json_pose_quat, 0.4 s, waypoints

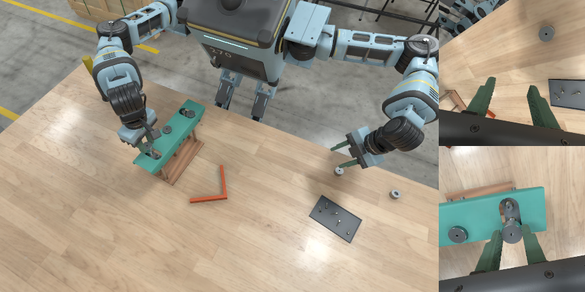R 612 -55 213, 0 -1 -100, 100 -1 0, 30. L 343 498 150, 0 -45 -89, 59 72 -36, 49. Base. Camera 904 369 901, -47 -27 -84, -46 89 -2
{"right": {"position": [0.612, -0.055, 0.213], "rotation": [0.003, 0.710, 0.705, -0.005], "gripper": 0.030}, "left": {"position": [0.343, 0.498, 0.150], "rotation": [0.073, 0.304, 0.924, -0.220], "gripper": 0.049}, "base": [0.000, 0.000, 0.000]}

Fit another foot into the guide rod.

{"right": {"position": [0.612, -0.056, 0.206], "rotation": [0.002, 0.709, 0.705, -0.003], "gripper": 0.015}, "left": {"position": [0.327, 0.595, 0.125], "rotation": [0.044, 0.339, 0.932, -0.123], "gripper": 0.046}}
